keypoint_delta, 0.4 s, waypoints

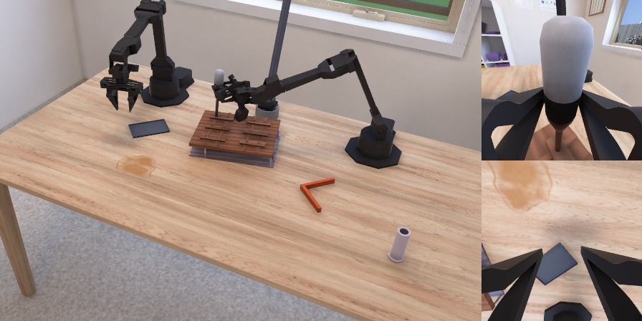R -389 929 1577, 0 100 0, -97 0 24, 48. L -51 887 1689, -68 21 70, 72 2 70, 36. Camera 1085, 2 59 81, 100 -4 0

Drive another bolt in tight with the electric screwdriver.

R502499500492502501501500499 L500496500493500493507500507
